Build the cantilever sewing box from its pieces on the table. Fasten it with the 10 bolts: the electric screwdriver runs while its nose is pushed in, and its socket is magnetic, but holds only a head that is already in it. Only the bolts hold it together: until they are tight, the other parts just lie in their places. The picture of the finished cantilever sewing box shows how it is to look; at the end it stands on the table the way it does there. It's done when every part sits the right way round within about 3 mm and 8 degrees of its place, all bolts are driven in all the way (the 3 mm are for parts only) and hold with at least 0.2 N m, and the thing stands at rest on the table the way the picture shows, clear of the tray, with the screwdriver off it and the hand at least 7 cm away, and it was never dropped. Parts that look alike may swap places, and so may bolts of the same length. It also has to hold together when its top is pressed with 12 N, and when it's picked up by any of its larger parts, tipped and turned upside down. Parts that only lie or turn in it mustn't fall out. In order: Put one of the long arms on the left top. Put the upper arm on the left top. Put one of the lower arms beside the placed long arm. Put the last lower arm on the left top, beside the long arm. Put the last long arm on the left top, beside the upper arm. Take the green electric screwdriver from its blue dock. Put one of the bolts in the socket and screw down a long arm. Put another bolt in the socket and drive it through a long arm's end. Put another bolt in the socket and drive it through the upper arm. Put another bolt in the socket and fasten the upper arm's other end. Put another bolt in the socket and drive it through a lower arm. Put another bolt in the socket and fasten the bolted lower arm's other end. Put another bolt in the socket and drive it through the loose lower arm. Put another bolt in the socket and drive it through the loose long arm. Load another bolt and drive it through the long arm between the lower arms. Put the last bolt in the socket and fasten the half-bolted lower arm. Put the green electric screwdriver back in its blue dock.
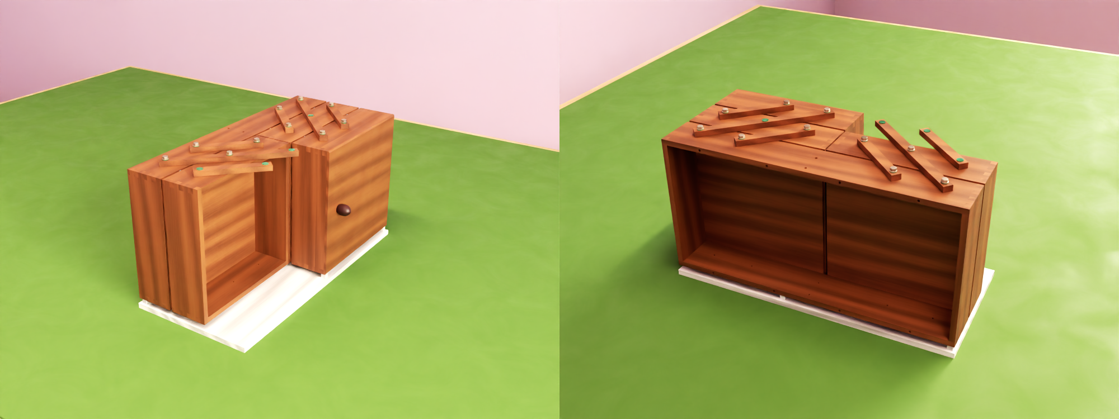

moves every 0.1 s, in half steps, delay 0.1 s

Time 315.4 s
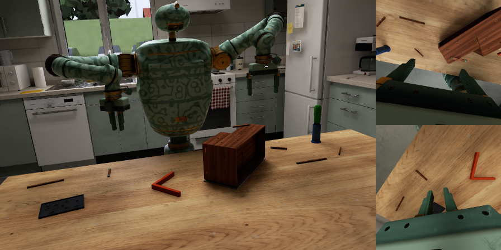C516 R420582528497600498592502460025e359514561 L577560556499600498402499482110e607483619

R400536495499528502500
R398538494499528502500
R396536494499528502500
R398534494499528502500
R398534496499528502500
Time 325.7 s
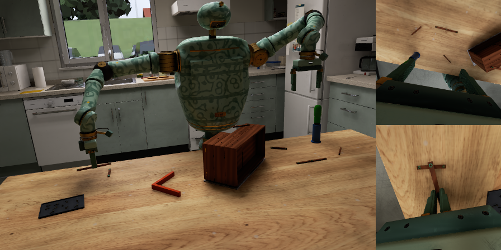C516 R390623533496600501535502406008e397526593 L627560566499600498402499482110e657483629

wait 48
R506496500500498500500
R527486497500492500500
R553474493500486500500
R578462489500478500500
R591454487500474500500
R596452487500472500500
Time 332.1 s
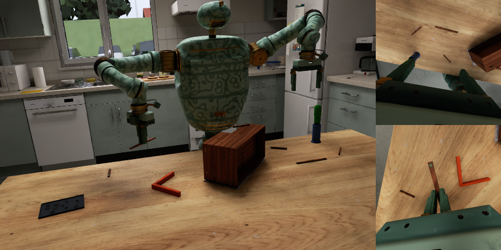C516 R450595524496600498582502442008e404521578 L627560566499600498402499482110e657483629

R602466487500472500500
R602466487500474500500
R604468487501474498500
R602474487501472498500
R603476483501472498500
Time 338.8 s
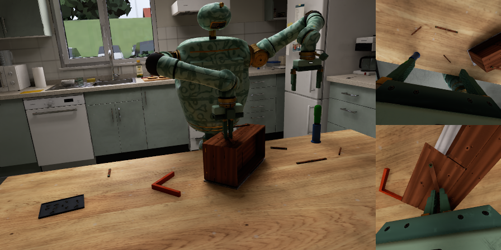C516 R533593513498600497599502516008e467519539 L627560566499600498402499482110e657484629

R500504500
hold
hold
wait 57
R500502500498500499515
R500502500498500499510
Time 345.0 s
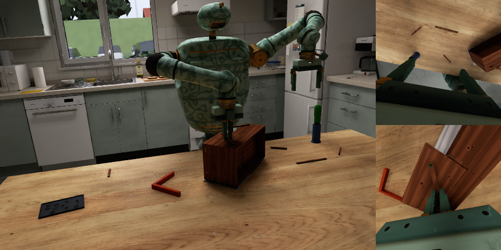C516 R533593513498600497599502516008e467519539 L627560566499600498402499482110e657484629

R500498500
hold
R499494502
R499478502
R497458501501502498508
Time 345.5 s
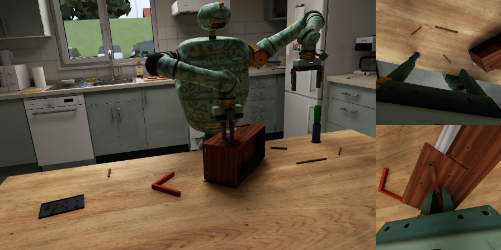C516 R533593513499600496599502516018e467519539 L627560566499600498402499482110e657484629

R486442504501510498500
R471442505500518500500
R454466511502528501500
R444490514502536501500
R440504515502538501500
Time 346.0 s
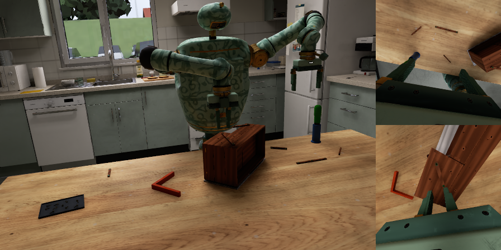C516 R527582514499600496600501503026e460512540 L627560566499600498402499482110e657484629

R440508513500540500500
R440508513500540500500
R440508513501540503500
R440508513501540503500
R442508514500540500500
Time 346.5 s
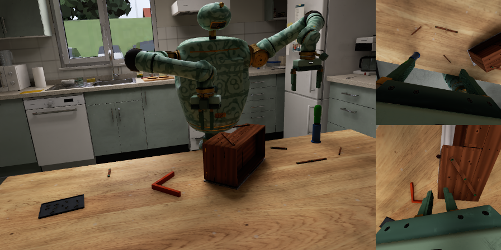C516 R512583517498600497595501468026e445513544 L627560566499600498402499482110e657484629

R441508511500540500500
R441506511502538501500
R440508513502538501500
R440510513500540500500
R442510516500538500500
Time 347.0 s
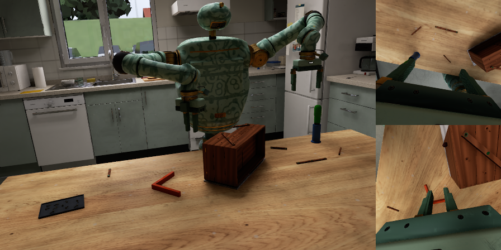C516 R496585520497600498577502437026e431515550 L627560566499600498402499482110e657484629

R442510516502538501500
R440512515502540501500
R440512513500540500500
R440510513499538502500
R438510512499540502500
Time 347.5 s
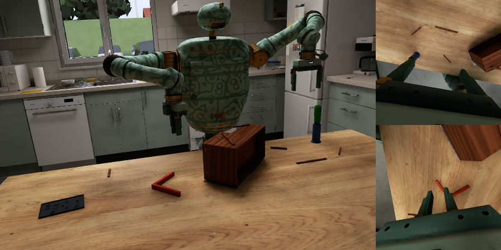C516 R480589524497600500550502414026e419519560 L627560566499600498402499482110e657484629

R441512511502540501500
R441514511502540501500
R443514512500538500500
R444514514500538500500
R444514514500540500500
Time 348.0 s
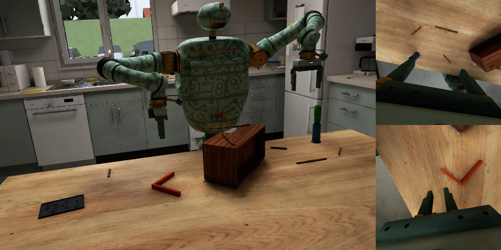C516 R465592527497600501517502401026e409521571 L627560566499600498402499482110e657484629

R444514514499540502500
R442516514499540502500
R443516512500538500500
R443516512500538500500
R442516514502540501500
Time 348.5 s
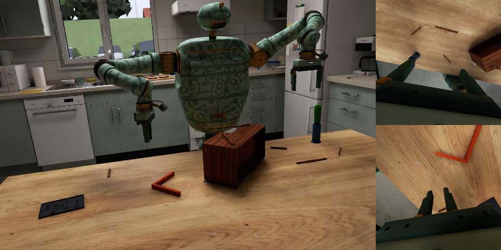C516 R450596531497600502481502402026e402524582 L627560566499600498402499482110e657484629

R442516514502540501500
R443516512500538500500
R443516512499538502500
R443518512499540502500
R443518512500540500500
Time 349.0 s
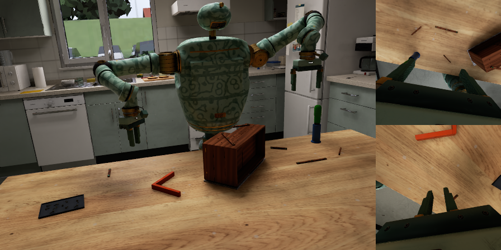C516 R435601534498600504448502415026e397525592 L627560566499600498402499482110e657484629

R443518512500538500500
R445518513500538500500
R447518511499540502500
R445518513499540502500
R445520513500538500500
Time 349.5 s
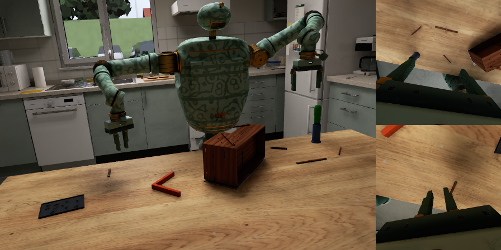C516 R420606537499600504421502439026e395525600 L627560566499600498402499482110e657484629

R442522514500540500500
R443526512500538500500
R449540512500538500500
R458554511499536502500
R477558507499526502500
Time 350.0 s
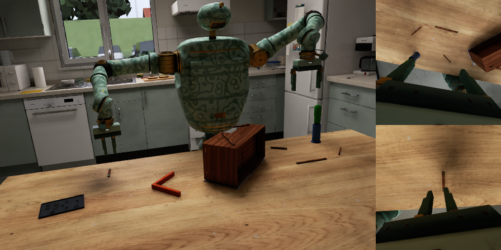C516 R406613541501600505405502470026e395525604 L627560566499600498402499482110e657484629

R490550503500514500500
R499530502500506500500
hold
hold
hold
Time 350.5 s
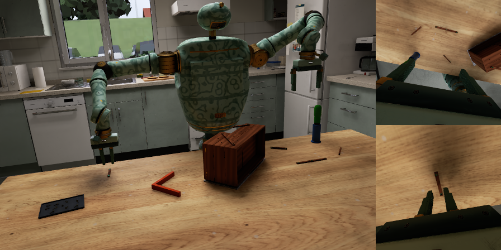C516 R403623542501600505401502483026e395526600 L627560566499600498402499482110e657484629

hold
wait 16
R500504500500500500496
R498520499
R496536499
R497540497e508502471
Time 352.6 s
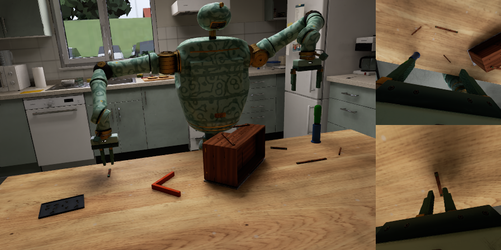C516 R403625542501600505402502483022e396527599 L627560566499600498402499482110e657484629

R499536497
R500528500
R501524503
hold
hold
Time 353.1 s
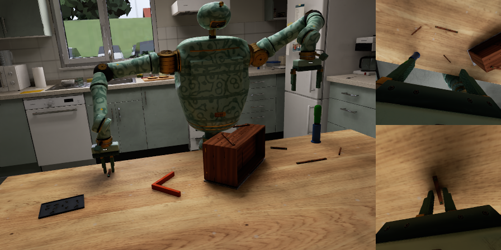C516 R402634541501600505401502483022e398528592 L627560566499600498402499482110e657483629

R499498502498500499478
hold
R500500500500500500500
hold
hold
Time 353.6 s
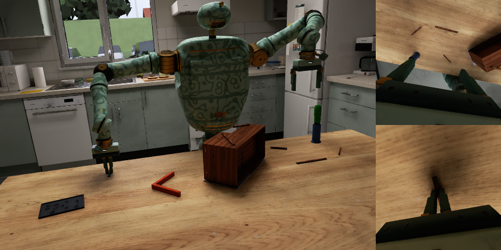C516 R402634541501600504401502483008e398528593 L627560566499600498402499482110e657483629

hold
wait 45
R502492501
R502472501500502500500
R509448499500508500500
R532430500500514500500
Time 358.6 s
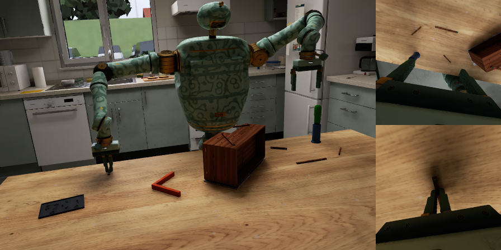C516 R403630541501600504401502484008e397527594 L627560566499600498402499482110e657483629

R559426499500520500500
R582438497500524500500
R595450495503528499500
R601456495503528499500
R599458496500528500500
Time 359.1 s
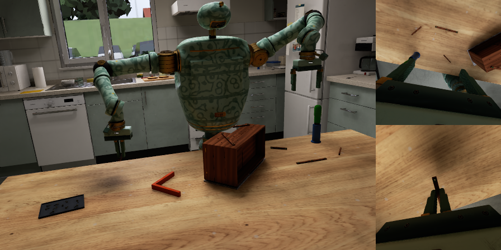C516 R421614540502600504400501505008e396525599 L627560566499600498402499482110e657483629

R598458498500528500500
R600456499501528498500
R602458498501528498500
R602458498501528498500e523492440
R600460499501528498500
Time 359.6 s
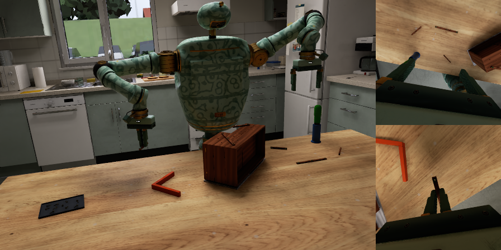C516 R447603540502600503405501530008e398525590 L627560566499600498402499482110e657483629

R598460498500528500500
R596464497502528501500
R599462496501528498500e547490425
R601464497501528498500
R604466498500528500500
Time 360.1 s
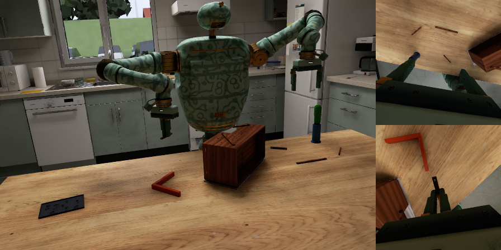C516 R473594539503600502415502553008e408523571 L627560566499600498402499482110e657483629

R602470498500528500500
R602474498501528498500
R602474499501528498500
R604474498501528498500
R607476497499528497500
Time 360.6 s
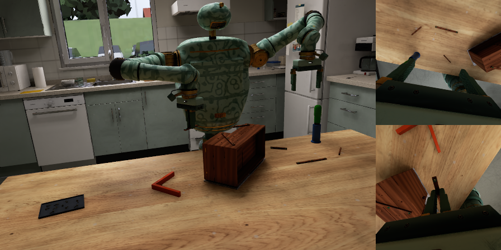C516 R500586538503600501431501573008e427522553 L627560566499600498402499482110e657484629

R607480497499528497500
R605482496500528500500
R604482498500528500500
R602480498499528497500
R602480499499528497500
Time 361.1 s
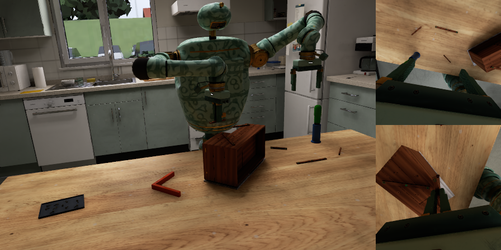C516 R528581537503600501452501588008e453522541 L627560566499600498402499482110e657484629

R602478498499528497500
R597486494498526499500
R587510492498526499500
R570534493499522497500
R538546494499514497500
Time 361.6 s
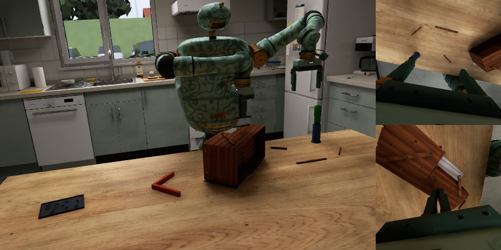C516 R553580536503600499475501597008e479522539 L627560566499600498402499482110e657484629

R510542497
R498526499500502500500
hold
hold
hold
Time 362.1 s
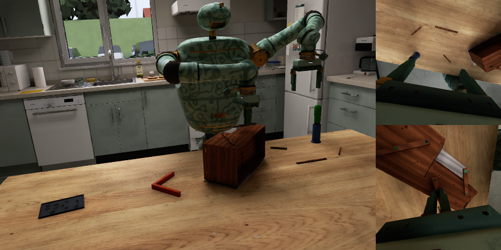C516 R556587536504600499480502598008e484528540 L627560566499600498402499482110e657484629

hold
hold
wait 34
R498506506
R497522514
R499530516
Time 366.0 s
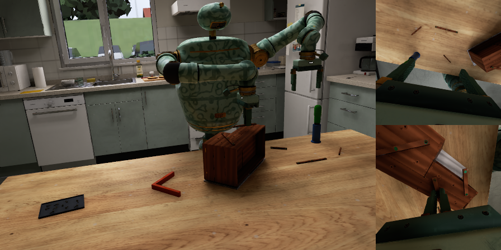C516 R556588536503600499480502598008e484528540 L627560566499600498402499482110e657484629

R499524510
R500516506
R499510502
R500506500
R500506500
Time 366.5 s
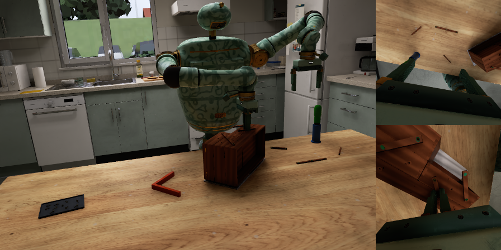C516 R556593538503600499480501598008e484532540 L627560566499600498402499482110e657484629

hold
hold
R500504500500500500500
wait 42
L503500497496502501500
L511502493491506501500e507508515
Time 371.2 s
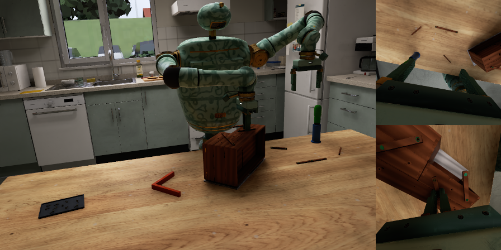C516 R556593538504600499480502598008e483532540 L627560566499600498402499482110e657484629

L517504489484510503500e510514525
L523506483478514503500e517524536
L525508477472520503500e521534543
L525508471463526502500e523544548
L521506463456532499500e526558553
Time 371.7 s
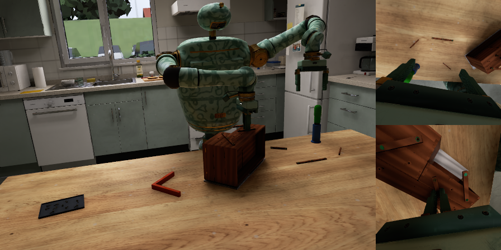C516 R556593538504600499480502598008e483532540 L632561561495598479400494496110e661489636

L515504457450538497500e525570551
L503502448444544495500e522582546
L490492437436550488500e521592537
L478480429428552481500e517598525
Re500504500 L469464424423554473500
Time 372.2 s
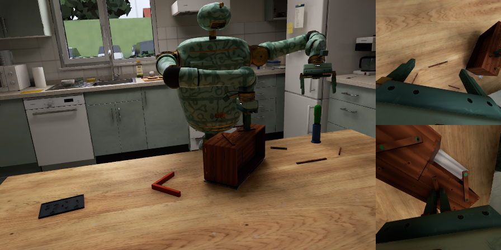C516 R556593538504600499480501598008e483532540 L633561548483578439407507535110e667508648

L465454424420552464500
L462440421415550453500e501598485
L462428427413544446500e497582478
L456426443413540440500
L453428454414538432500e495554466
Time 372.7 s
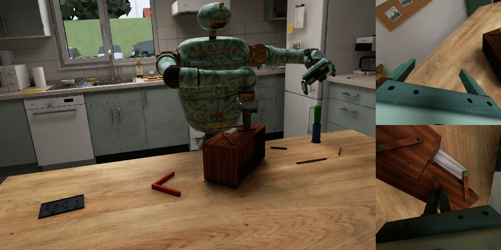C516 R556593538504600499480502598008e483532540 L624546529469530410443570543110e668531647

L448438467415534428500
L437444480415532428500
L423456496416532426500
L412470510417532427500
L407486518421534430500
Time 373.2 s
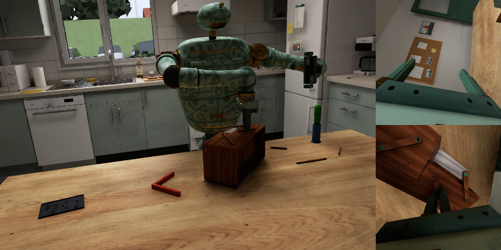C516 R556593538504600499480502598008e483532540 L607532524446489417508598482110e666542638

L404500528424534433500
L405514535429534437500
L413526537435532444500
L423534539439532449500e489506458
L434538538446532454500
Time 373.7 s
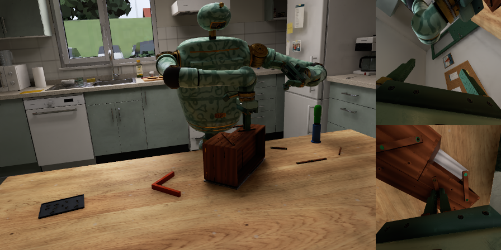C516 R556593538504600499480502598008e483532540 L583535532416484448538551423110e663548626

L443540535453530458500
L455540531459526465500
L466536526467522472500
L476530521474518478500
L484520516482514485500e497492484
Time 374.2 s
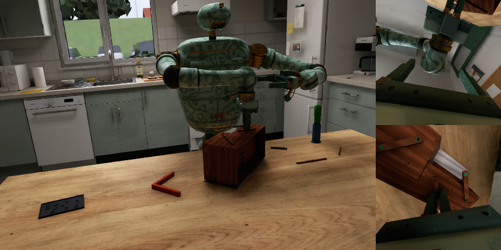C516 R556593538504600499480502598008e483532540 L570545540404498474526506404110e660549617

L490512509491508490500
hold
hold
hold
hold
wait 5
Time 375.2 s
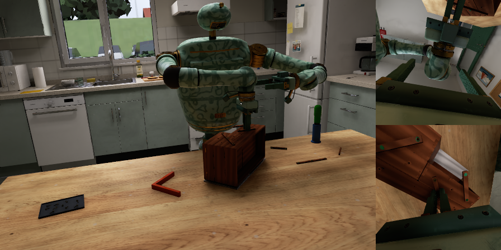C516 R556593538504600499480502598008e483532540 L568547542402502478522498402110e660547615

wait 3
R500504500500500500515 L504502501501500498460
R500502500500500500509 L521516505508500490460
R499500502 L545530511515500482460
L562542515521500476460
R501494503 L571548516523498472474
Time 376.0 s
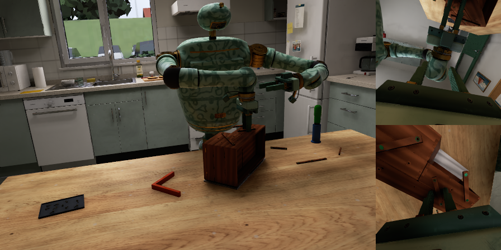C516 R556594538504600499480502598023e483532540 L574551543403512479522503402037e662545618

R500484500 L574552517523496470500
R500470500 L576552518524496468500
R499456502 L574552517524494468500
R499450502 L574554517524494468500
R497456501 L574554517523494470500
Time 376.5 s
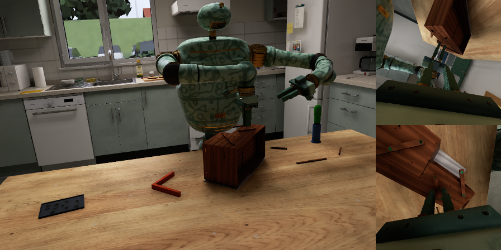C516 R556587538504600499480502598017e483529540 L594565547411541480529517406026e666536626

R499466502 L577552516523492470500
R499480502 L576552518522490467500
L576550518520490467500
L577552516520488467500
R500500500 L577552516519488469500
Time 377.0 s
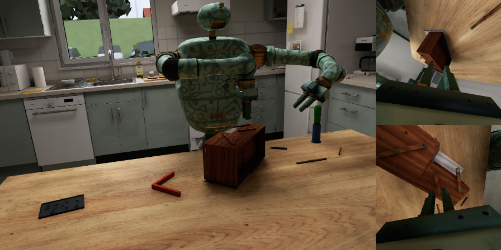C516 R556581539504600499480502598017e483524540 L615579552428567484543525413026e667532631

L576550518519488469500
L578550519517488468500
L581548517517486468500
L581548516516484467500
L581548517516484467500e500492500
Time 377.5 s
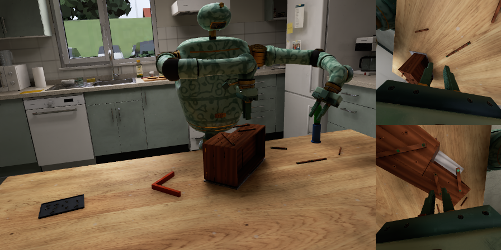C516 R556581538504600499480502598017e483524540 L636592557451586490560525424026e668531633

L580548519514484467500
L580546519514484467500
L580548519512484466500
L578546519512484466500
L579548517510484465500
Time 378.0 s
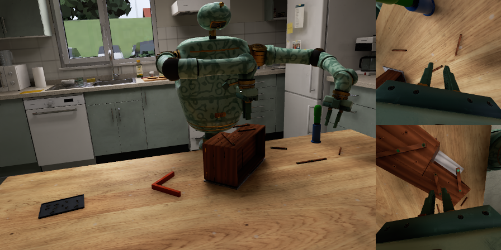C516 R556581538504600499480502598017e483524540 L657605562479598496576514436026e668530634

L567560515509484469500
L553574512505486472500
L530568506504492482500
L511554504501496490500
L502530501
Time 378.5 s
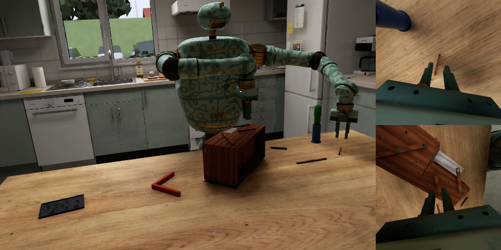C516 R556581538504600499480502598017e483524540 L671621565501600501584500446026e667534631

L498510499
hold
hold
hold
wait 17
L499508502500500500496
